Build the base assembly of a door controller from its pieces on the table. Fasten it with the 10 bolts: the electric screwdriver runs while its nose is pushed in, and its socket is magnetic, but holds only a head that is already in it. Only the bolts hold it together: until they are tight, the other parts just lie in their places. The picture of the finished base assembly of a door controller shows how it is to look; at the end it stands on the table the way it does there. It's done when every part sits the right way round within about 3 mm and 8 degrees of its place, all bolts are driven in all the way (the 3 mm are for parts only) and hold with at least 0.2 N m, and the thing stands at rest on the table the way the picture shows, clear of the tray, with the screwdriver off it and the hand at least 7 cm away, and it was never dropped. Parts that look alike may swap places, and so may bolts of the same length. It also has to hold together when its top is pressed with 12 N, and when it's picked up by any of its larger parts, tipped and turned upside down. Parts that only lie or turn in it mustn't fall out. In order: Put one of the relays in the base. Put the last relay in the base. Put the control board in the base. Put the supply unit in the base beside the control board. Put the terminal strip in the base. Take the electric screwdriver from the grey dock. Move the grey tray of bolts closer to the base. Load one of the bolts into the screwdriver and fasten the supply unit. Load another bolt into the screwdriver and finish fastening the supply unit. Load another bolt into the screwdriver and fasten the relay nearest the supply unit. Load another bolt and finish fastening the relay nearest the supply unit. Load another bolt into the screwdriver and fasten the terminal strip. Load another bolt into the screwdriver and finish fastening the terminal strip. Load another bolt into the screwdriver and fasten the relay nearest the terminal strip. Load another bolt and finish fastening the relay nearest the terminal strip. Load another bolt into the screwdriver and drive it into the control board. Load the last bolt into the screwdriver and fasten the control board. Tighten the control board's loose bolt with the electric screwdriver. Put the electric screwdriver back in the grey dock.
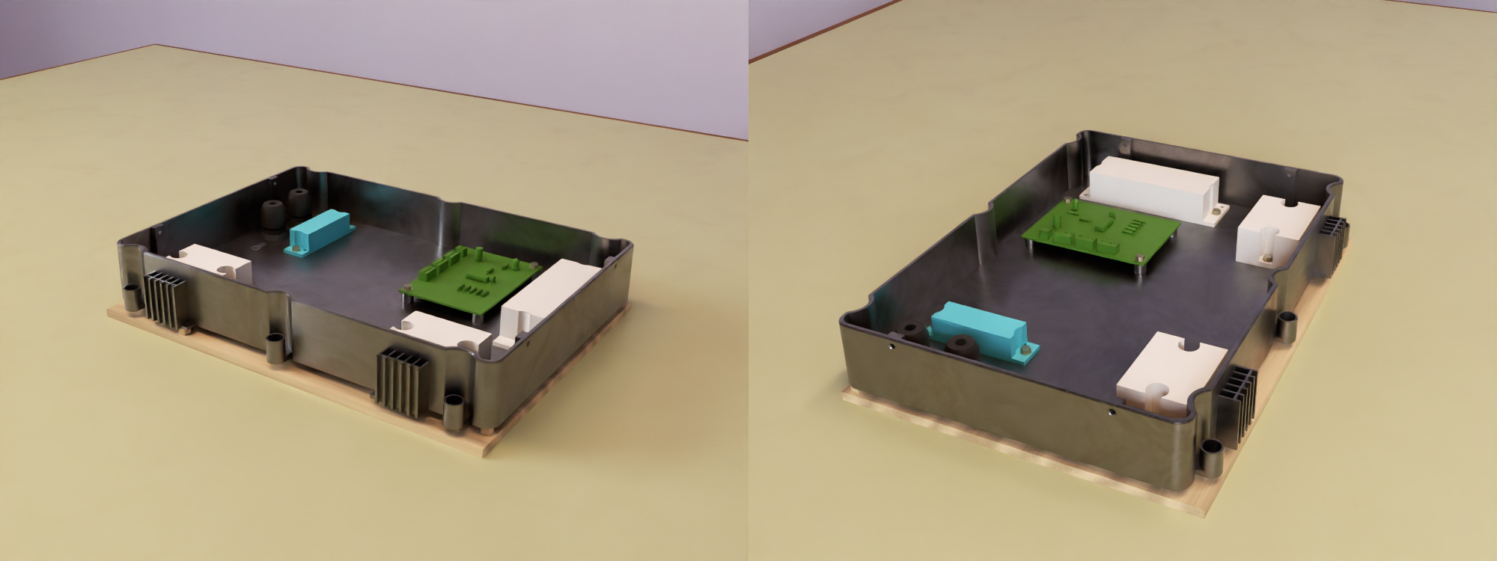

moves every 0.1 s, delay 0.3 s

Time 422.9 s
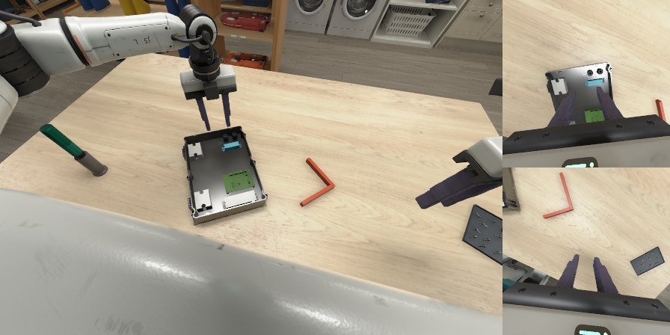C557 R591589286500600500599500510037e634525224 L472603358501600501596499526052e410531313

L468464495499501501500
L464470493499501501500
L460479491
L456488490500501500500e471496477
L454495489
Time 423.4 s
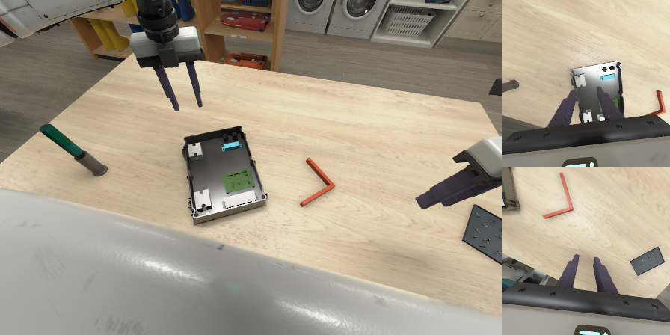C557 R591589286500600500599500510037e633525224 L454583355501600501597499525052e396524305

L452499489499501500500
L451501490
L450501491
L449500490500501501500
L449500490
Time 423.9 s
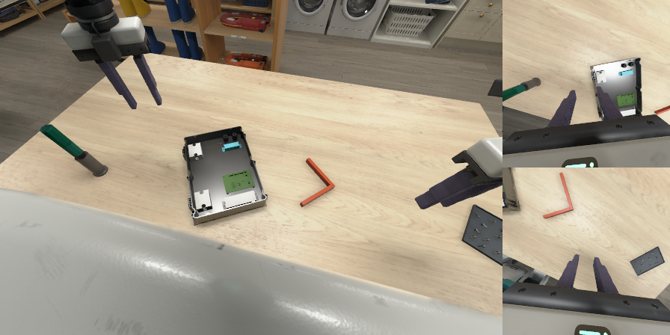C557 R591589286500600500599500510037e634525224 L428580349502600501597498523052e381526291

L450502490499501500500
L451502490499501500500
L452501490
L451500490500501501500
L451499491
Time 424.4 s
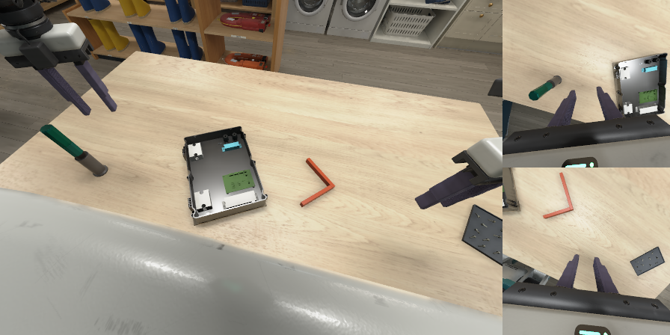C557 R591589286500600500599500510037e634525224 L400581344502600500598498521052e371529276

L454499492
L460499493
L468500494500501501500
L478500496
L488500497
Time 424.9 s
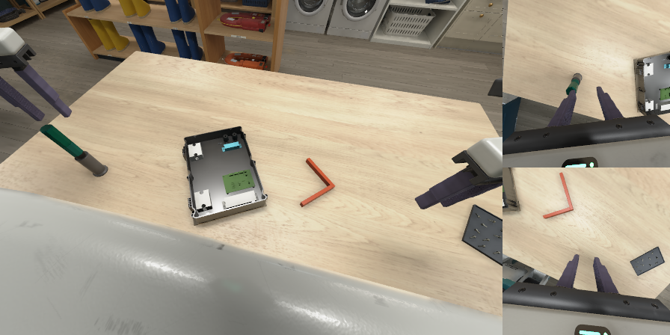C557 R591589286500600500599500510037e634525224 L375581339502600500598498520052e367531266

L496500499
hold
hold
hold
hold
hold
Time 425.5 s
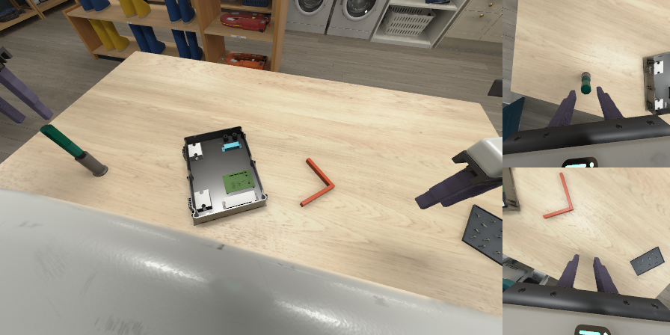C557 R591589286500600500599500510037e634525224 L368581338501600500598499519052e366531265

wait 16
L499501500
L499505500
L499511499500500500493
L499520500
L498527500501501500500
L499533499
L500536498
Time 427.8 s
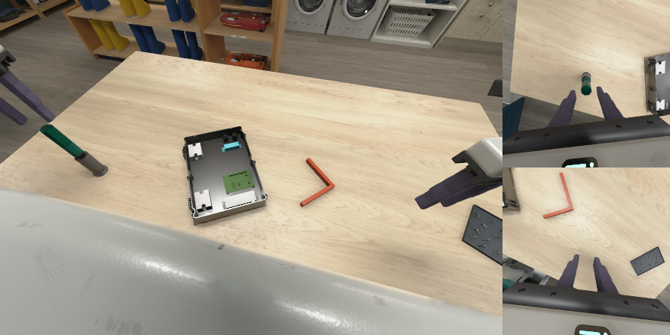C557 R591589286500600500599500510037e634525224 L368584338501600500598499519052e366531264

L500536499
L499534500
L500531500
L501527500
L501520500
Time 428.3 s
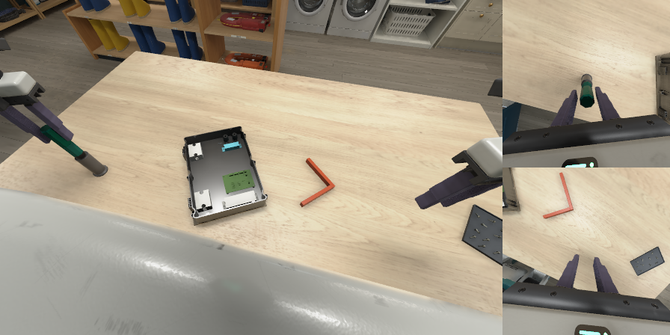C557 R591589286500600500599500510037e634525224 L368603338500600501598499519045e365532262

L500512500
L500505500
hold
hold
L500500500500500500460
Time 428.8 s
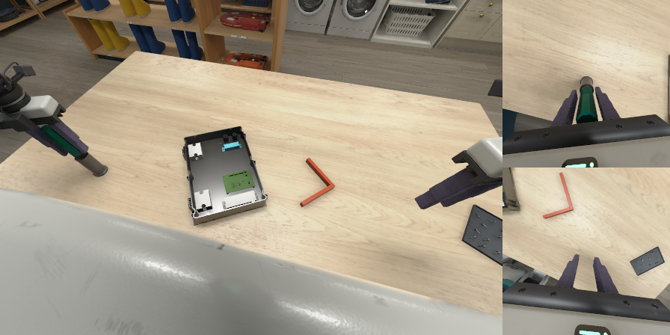C557 R591589286500600500599500510037e634525224 L368614337501600501598499519045e366533263

L500500500500500500460
L500500500500500500460
hold
L499500500500500500471
hold
hold
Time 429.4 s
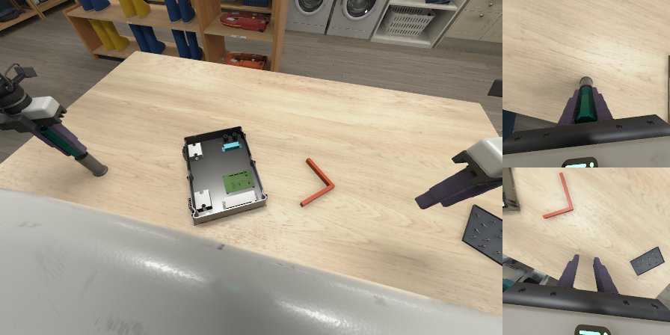C557 R591589286500600500599500510037e634525224 L368614337501600501598499518029e366533263

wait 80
R500500500500500500540
R503501500500501500540 L499499499
R508504500500502500540 L499497499
R516508499500505500540 L499492500
R526512498500509500540 L499486500
R536515499500511500540 L500478501
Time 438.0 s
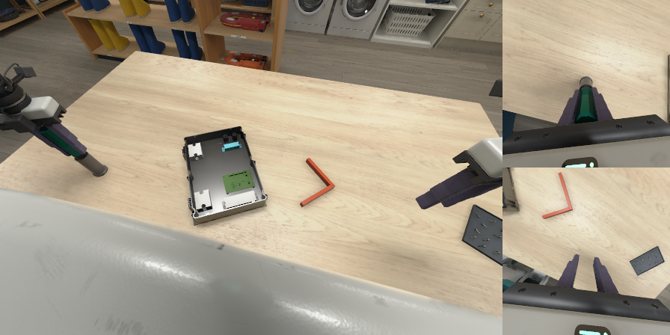C557 R593590286500600500600500509055e634525222 L368614337501600501598499519029e366533262

R543517499500512500525 L501472501
R547519499500514500500 L501468500
R547521498500514499500 L501466498
R546522498500514499500 L501465499
R546522497500514499500 L501467500
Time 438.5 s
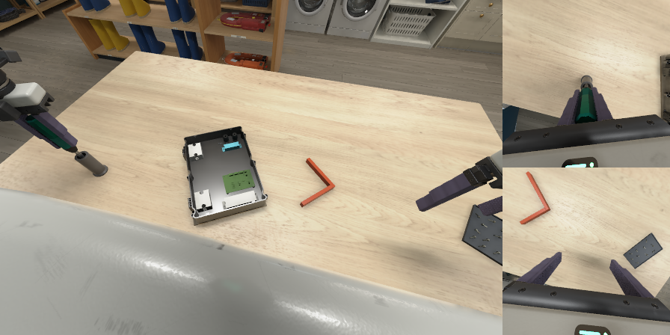C557 R613598286499600500599501488120e635529213 L368602337501600501598499518029e365532262

R546520498501514499500 L501475500
R545519499501514499500 L500484500
R545519499500514499500 L500491500
R545519499500513499500
R546519499501513499500e500500510
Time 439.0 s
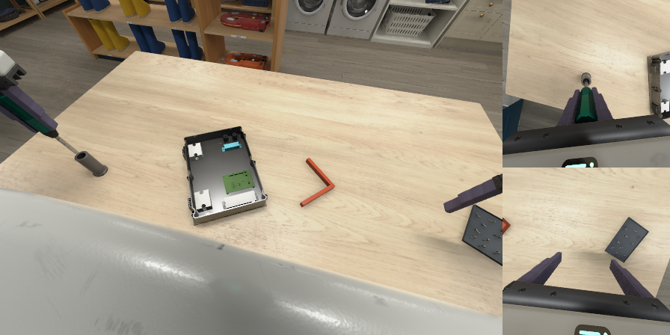C557 R638610285499600500592501461120e635532210 L368587337501600501598499519029e366531262

R546519499501514499500 L500499500e500500502
R542518499501513499500e499502517 L500499500
R537516499500511499500 Le500502501
R529512500500508499500e499503516
R518509500500506500500
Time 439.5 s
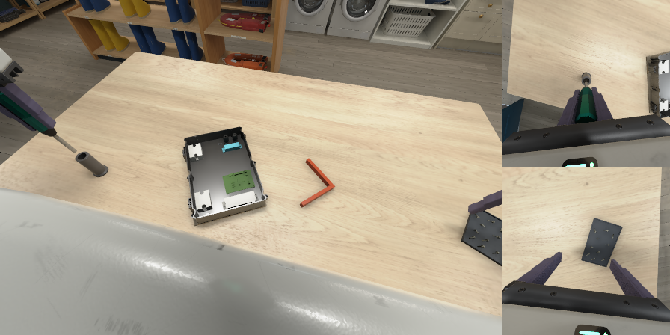C557 R663622283500600500579500439120e635535216 L368588337501600501598499519029e366531262

R510502502501503499500
hold
hold
hold
hold
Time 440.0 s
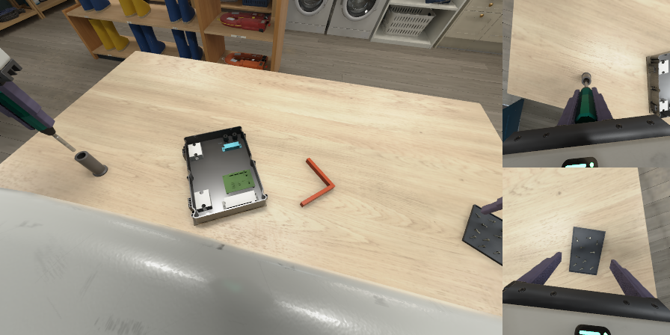C557 R673624283500600500573500432120e634535222 L368586337501600501598499519029e366531262

hold
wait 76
R500504500
R500509501
R500516501
R500522500500500500486
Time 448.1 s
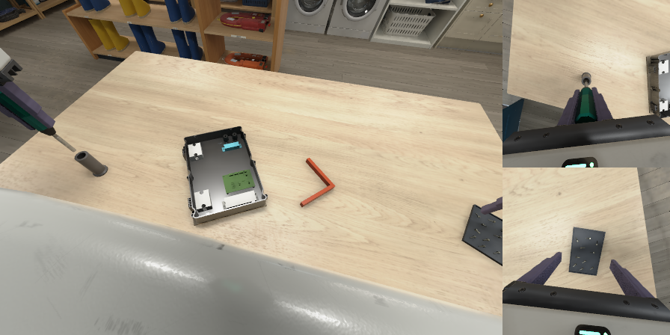C557 R672625283500600500573500432120e634535222 L368586337501600501598499519029e366531262

R500524500
R500523501
R501518501500501500500
R500513500
R500508500
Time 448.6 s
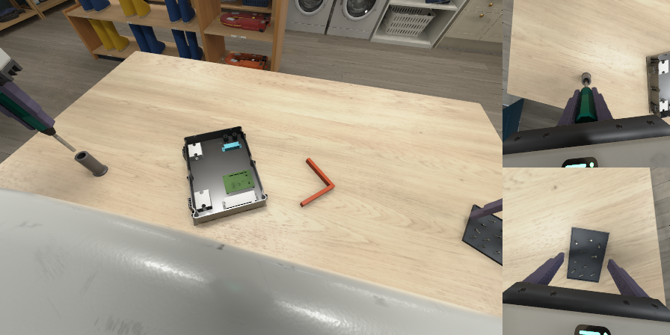C557 R672636284500600500573500432106e633539226 L368586337501600501598499519029e366531262

R500504500
R500502500
hold
hold
R500500500500500500460
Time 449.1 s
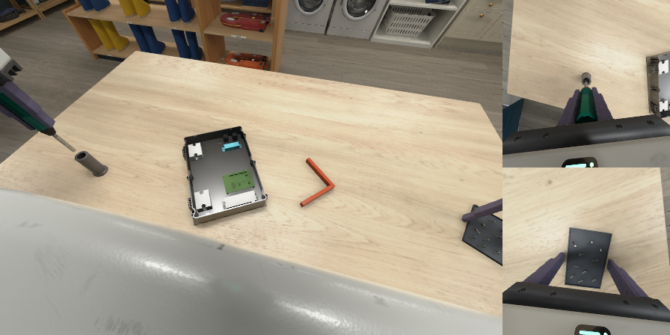C557 R672640284500600500573500431106e633541228 L368586337501600501598499519029e366531262

R500500500500500500460
R500500500500500500460
R500500500500500500460
R499500500500500501490
R499500500500500501490
R499500500500500500490
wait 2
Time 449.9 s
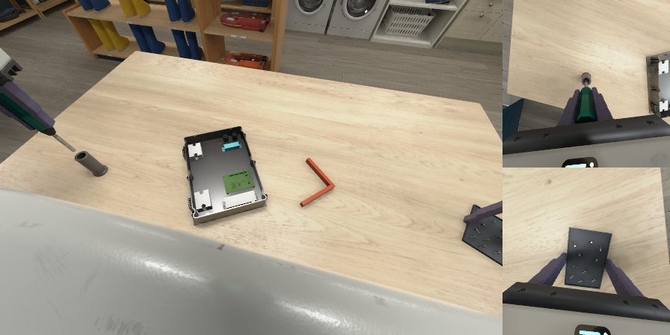C557 R672640284500600500573500431096e633541228 L368586337501600501598499519029e366531262

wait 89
R499498500
R499496500
R500492501
R500486501
R501480501
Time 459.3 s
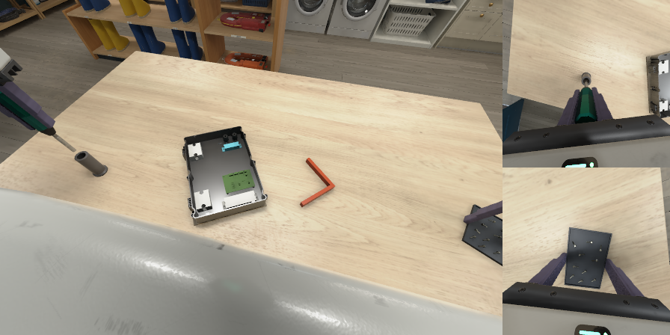C557 R672640284500600500573500431096e633541227 L368586337501600501598499519029e365531262

R501473500501500500500
R501469500
R500469501
R500472501
R500475501
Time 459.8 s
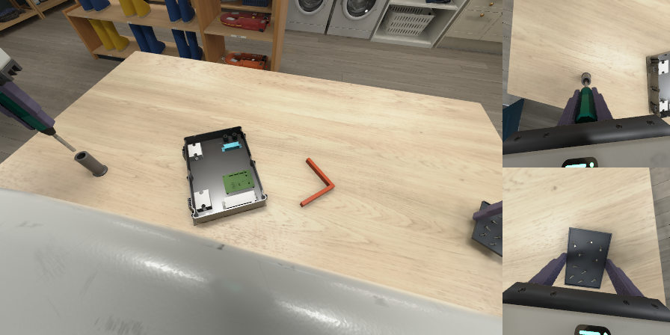C557 R672630284500600500573500431096e634537224 L368586337501600501598499519029e365531262

R500480499
R499486499
hold
R500496500
hold
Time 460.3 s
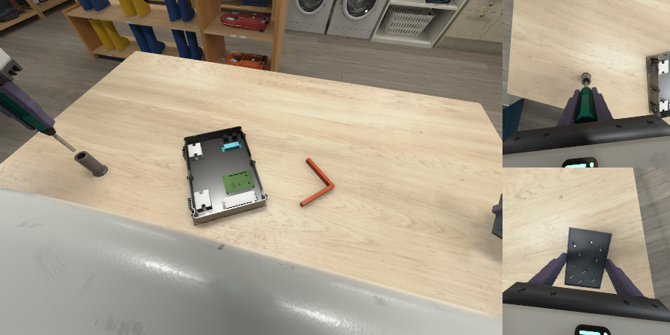C557 R672619284500600500573500431096e634534221 L368586337501600501598499518029e365531262

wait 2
B500500499
R501497495 L503499503500501500500 B497500490
R506497483500502500500 L511499511500503500500 B493500473
R513497466500506500500 L522498521500505500500 B488500455
R515497457500507500500 L529498526500506501500 B485501444
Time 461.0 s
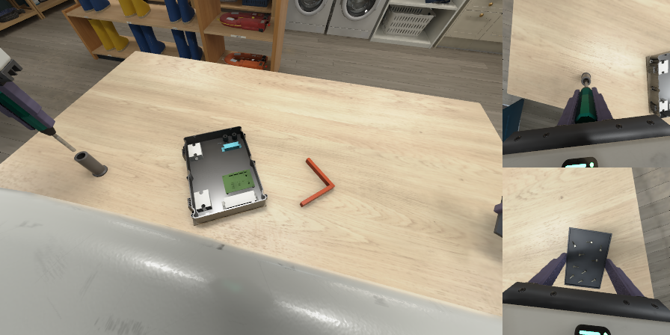C557 R672619283500600500573500432096e634534220 L369587338501600501598499518029e366531262

R512497462500506500500 L526498522500506501500 B484501440
R505496478 L514499513 B485501444
R500496497 L501500502 B488501455
R494496517500498500500 L488500490501498500500 B493500471
R488496534500495500500 L475501480500495499500 B496500488
